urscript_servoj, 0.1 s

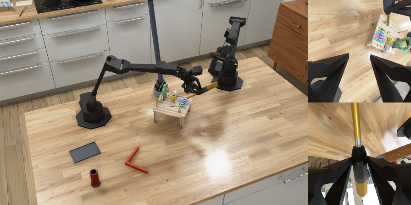R joints 62 25 66 7 43 4, 339 93 230, 27 68 -69, -85 51 17, 28. L joints 41 -28 116 15 69 15, 245 244 249, 13 -43 -89, -42 -84 35, 42. Camera 1589 -671 1310, -73 28 -63, 37 93 -1
servoj([1.0850, 0.4356, 1.1527, 0.1163, 0.7444, 0.0732]) # right
rq_move(148) # right
servoj([0.7146, -0.4941, 2.0310, 0.2643, 1.2124, 0.2606]) # left
rq_move(95) # left

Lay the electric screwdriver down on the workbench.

servoj([1.0403, 0.3767, 1.2246, 0.0806, 0.8326, 0.1153]) # right
rq_move(167) # right
servoj([0.6886, -0.4717, 1.9468, 0.1243, 1.3636, 0.1471]) # left
